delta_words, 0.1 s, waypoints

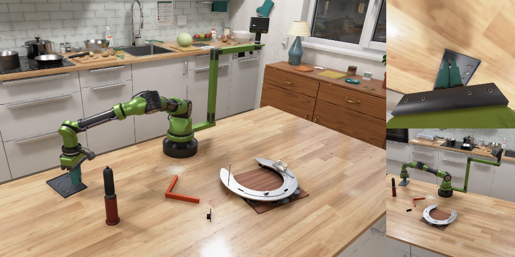R -434 717 1035, 0 100 0, -20 0 -98, 6. Camera 747, 1 42 91, 100 -3 0

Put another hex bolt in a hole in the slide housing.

R right 20 up 20 ccw 9 close 6
